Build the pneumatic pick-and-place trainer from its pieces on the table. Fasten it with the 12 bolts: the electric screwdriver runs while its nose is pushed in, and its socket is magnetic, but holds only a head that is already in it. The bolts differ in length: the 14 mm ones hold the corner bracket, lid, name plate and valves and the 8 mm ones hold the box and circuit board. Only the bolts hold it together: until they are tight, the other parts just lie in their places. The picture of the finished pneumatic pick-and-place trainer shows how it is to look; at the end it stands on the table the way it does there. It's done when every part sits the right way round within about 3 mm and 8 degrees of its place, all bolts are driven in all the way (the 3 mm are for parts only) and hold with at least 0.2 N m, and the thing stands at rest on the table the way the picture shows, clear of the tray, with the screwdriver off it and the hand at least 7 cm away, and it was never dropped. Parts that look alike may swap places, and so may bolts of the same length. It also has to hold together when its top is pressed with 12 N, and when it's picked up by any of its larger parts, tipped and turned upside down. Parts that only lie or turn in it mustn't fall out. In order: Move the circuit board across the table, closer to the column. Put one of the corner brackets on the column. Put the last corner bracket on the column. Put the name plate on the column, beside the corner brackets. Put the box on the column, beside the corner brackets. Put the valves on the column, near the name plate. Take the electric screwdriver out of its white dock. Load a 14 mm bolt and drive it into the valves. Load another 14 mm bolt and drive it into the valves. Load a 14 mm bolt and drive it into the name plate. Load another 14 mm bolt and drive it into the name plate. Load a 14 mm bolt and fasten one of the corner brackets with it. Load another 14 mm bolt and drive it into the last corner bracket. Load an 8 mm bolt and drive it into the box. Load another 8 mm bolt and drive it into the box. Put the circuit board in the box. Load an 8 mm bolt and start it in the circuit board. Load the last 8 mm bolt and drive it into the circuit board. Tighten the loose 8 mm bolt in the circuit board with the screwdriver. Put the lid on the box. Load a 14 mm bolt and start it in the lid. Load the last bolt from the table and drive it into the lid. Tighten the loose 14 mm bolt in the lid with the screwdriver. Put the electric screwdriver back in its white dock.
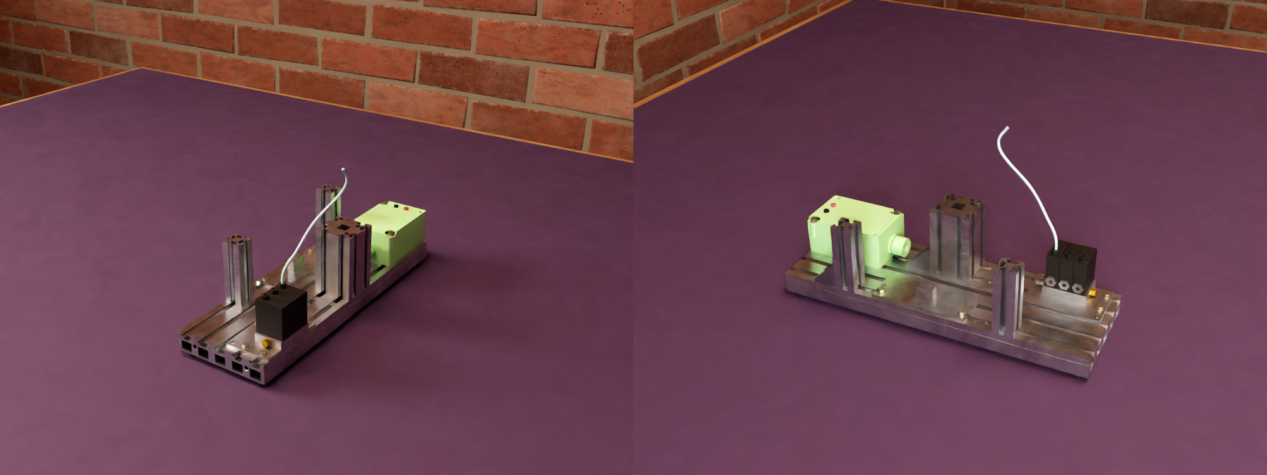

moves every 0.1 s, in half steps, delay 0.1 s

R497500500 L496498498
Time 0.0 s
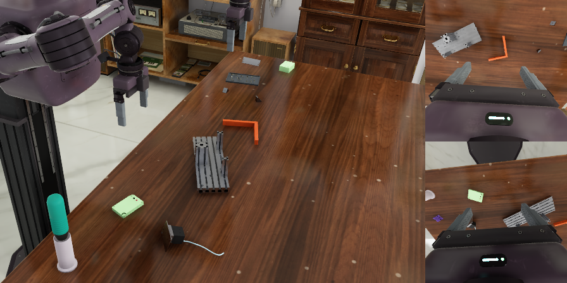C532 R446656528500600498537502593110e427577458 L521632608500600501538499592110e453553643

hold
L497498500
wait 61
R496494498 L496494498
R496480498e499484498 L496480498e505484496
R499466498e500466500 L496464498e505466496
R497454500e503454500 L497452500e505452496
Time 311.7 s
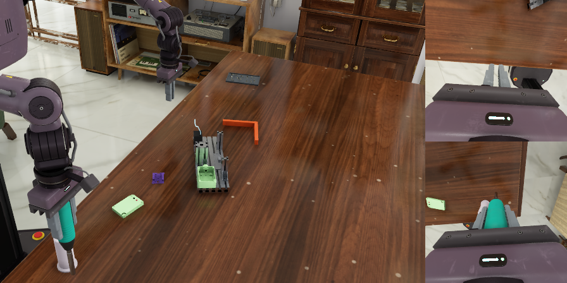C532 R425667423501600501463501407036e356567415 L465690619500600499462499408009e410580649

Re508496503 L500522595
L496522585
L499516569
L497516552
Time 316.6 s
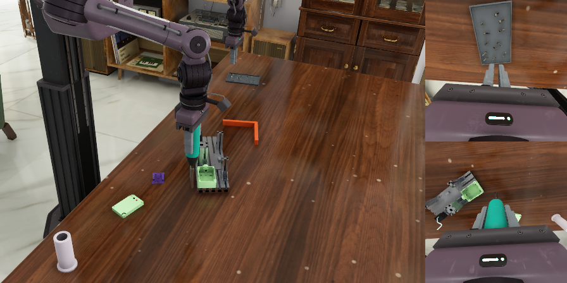C532 R489666504501600500464501407036e420567494 L527697726500600499462499407009e468581731

hold
hold
hold
hold
hold
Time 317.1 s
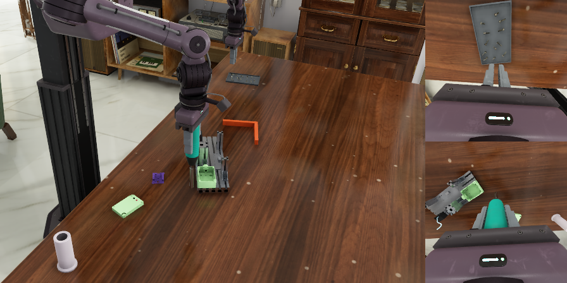C532 R489666503501600501464501407036e420567494 L527697725500600499462499407009e468581731

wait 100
L499498498500496500500
L502500499500488500500
L507502499500472500500e512508492
L513504500500456500500
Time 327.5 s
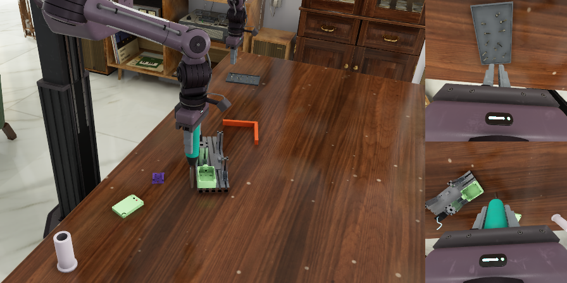C532 R489666504501600500464501407036e420567494 L528697725500600499466499406009e469581731

L517504498500444500500
L519504497502438499500
L519508497502434499500
L521508497500432500500
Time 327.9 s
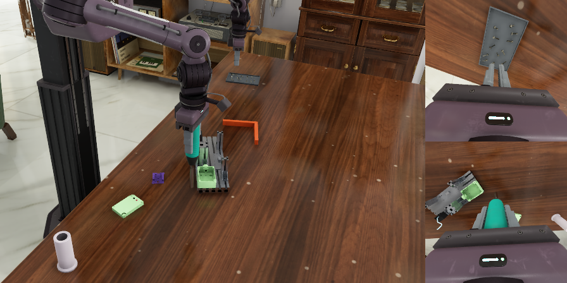C532 R489666504501600501464501407036e420568494 L532699725501600499506499400009e472583729

L521506500500434500500
L521506500502434499500
L520506499502434499500
L523508499500434500500
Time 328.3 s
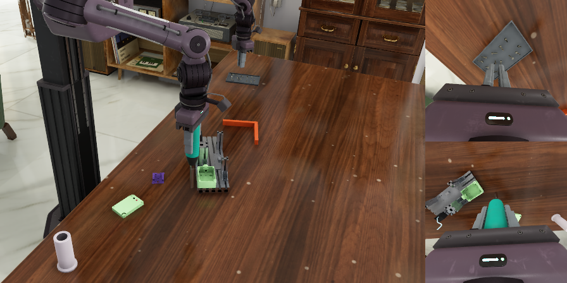C532 R489666504501600500464501407036e420568494 L537701725501600500555499416009e477585725

L523508499500434500500
L520510499502438499500
L514514498502448499500
L510520499499460498500
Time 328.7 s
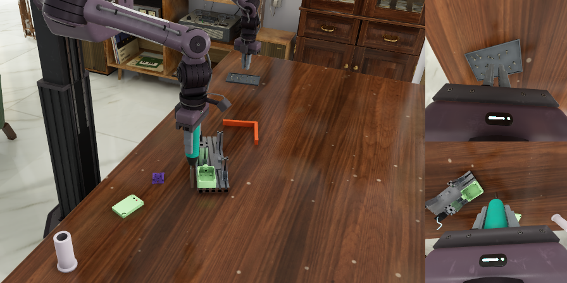C532 R489666504501600501464501407036e420568494 L543704725501600500588499453009e482589720

L506522500499476498500
L500522503502490499500
L497514500
hold
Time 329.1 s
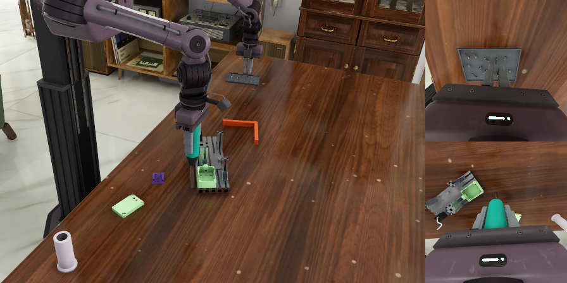C532 R489666504501600500464501407036e420568494 L545709725501600500596499472009e484593717

hold
hold
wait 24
L497500500
L497508497
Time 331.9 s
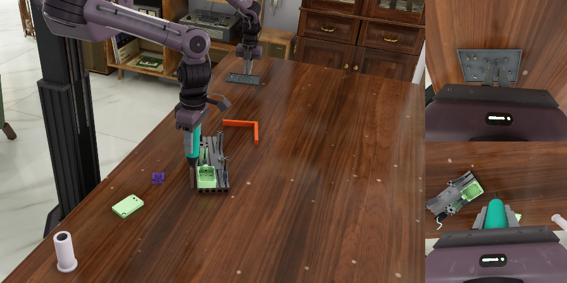C532 R489666504501600501464501407036e420568494 L545710725501600501596499472009e484594717

L497516497
L499518498
L499516498
L497510497
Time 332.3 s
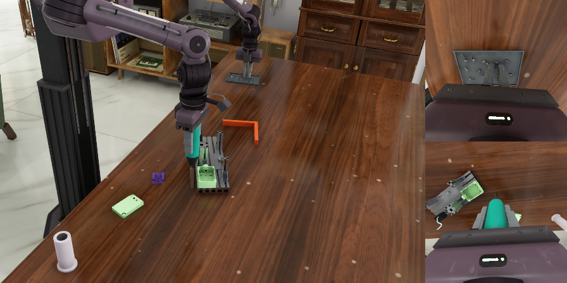C532 R489666504501600501464501407036e420568494 L545714725501600501596499472009e485596715

L496504498
hold
L497498500
L497498500500500500503
L497498500500500500503
